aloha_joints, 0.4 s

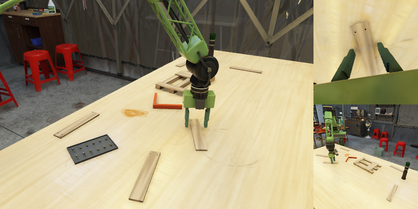R joints -4 60 86 0 34 107, 974 62 15, 0 0 -100, 97 -24 0, 62. Torso joints 688. Base. Camera 644 -669 506, 21 87 -45, 97 -23 0
[-0.068, 1.049, 1.502, 0.000, 0.587, 1.874, 0.60, 0.688, 0.000, 0.000, 0.000]

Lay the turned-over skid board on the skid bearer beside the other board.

[-0.068, 1.060, 1.500, -0.001, 0.578, 1.875, 0.60, 0.688, 0.000, 0.000, 0.000]
